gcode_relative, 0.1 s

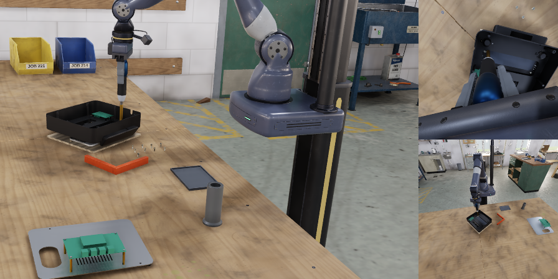R 525 -146 192, 0 0 -100, 44 90 0, 35. Base. Camera 1029 1664 664, -39 -86 -33, -92 39 8

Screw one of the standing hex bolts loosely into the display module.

G91 G1 X-0.2 Y-0.3 Z-1.2 A0.0 B0.0 C0.0 S0.0
